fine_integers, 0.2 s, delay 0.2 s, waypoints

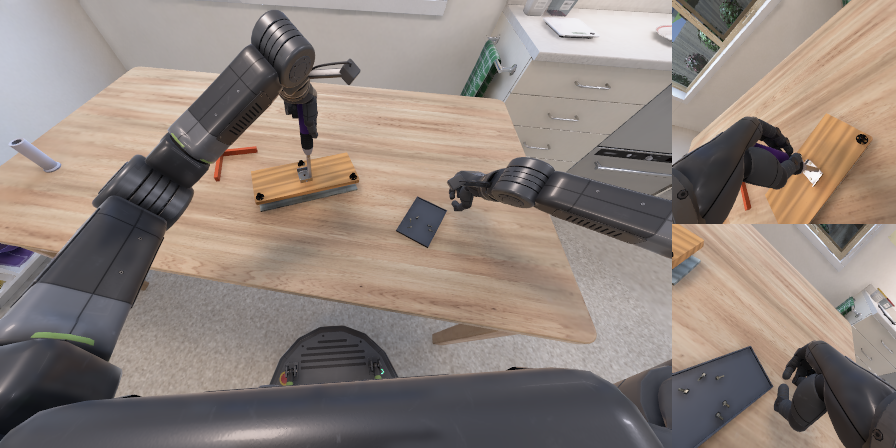R 471 -353 57, 0 1 -100, 99 -12 0, 1, tips 17 36 106, 18 59 108, 7 44 74, -10 40 66, -21 39 60. L 596 32 205, -6 6 -100, -99 10 7, 8, tips 33 -42 120, 24 -62 125, 5 -67 125, -11 -41 56, -22 -42 51. Base. Head -3 53. Camera 109 -7 555, 53 -3 -85, -6 -100 0
47122,-35271,5708,-23531,-20759,-60,59,1713,3561,10603,1825,5869,10779,652,4371,7428,-995,4020,6608,-2115,3871,5961,59577,3200,20457,20942,-23272,-1353,773,3276,-4151,11960,2446,-6188,12546,458,-6661,12520,-1117,-4128,5632,-2209,-4172,5064,0,0,0,-590,9224

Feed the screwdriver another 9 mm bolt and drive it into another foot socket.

47043,-35267,5723,-23473,-20724,-176,0,1717,3542,10608,1819,5865,10777,649,4371,7437,-995,4025,6580,-2100,3864,5957,59588,3325,19952,20885,-23322,-1517,4162,1162,-1445,12417,2338,-7156,12526,603,-7129,12524,-986,-4054,6712,-2170,-3950,5531,23,73,1,-592,9224
